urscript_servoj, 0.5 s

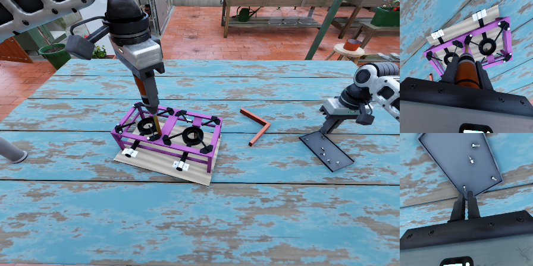R joints 50 53 -43 69 64 -93 5, 491 -445 39, 0 -1 -100, 0 100 -1, 7. L joints 96 34 -78 103 98 -103 20, 417 115 241, 1 0 -100, 77 64 0, 34. Torso joints 358. Base. Head 0 50. Camera 117 0 467, 64 0 -76, 0 -100 0
servoj([0.8712, 0.9315, -0.7542, 1.2033, 1.1206, -1.6212, 0.0895]) # right
rq_move(238) # right
servoj([1.6687, 0.5957, -1.3695, 1.8051, 1.7079, -1.8021, 0.3561]) # left
rq_move(176) # left
set_torso([0.358])
set_base([0.000, 0.000, 0.0000])
set_head([-0.0010, 0.8712])

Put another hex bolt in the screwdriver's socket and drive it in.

servoj([0.8726, 0.9303, -0.7547, 1.2015, 1.1200, -1.6219, 0.0890]) # right
rq_move(235) # right
servoj([1.6616, 0.5979, -1.3731, 1.8077, 1.7032, -1.7955, 0.3546]) # left
rq_move(199) # left
set_base([0.000, 0.000, 0.0002])
